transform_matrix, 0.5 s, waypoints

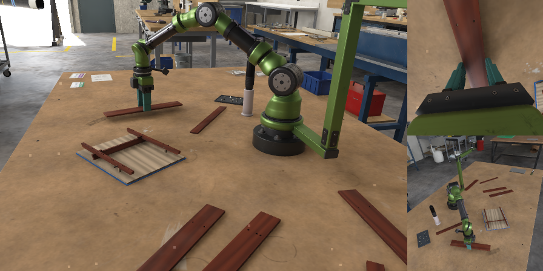R 401 -366 35, 0 0 -100, -29 96 0, 47. Camera 472 911 459, -22 -89 -40, -97 23 2
matrix: -0.956 -0.295 0.001 0.401 -0.295 0.956 -0.001 -0.366 -0.001 -0.001 -1.000 0.035; gripper: 0.047

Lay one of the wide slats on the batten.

matrix: -0.974 0.226 -0.001 0.411 0.226 0.974 0.005 -0.279 0.002 0.004 -1.000 0.079; gripper: 0.039
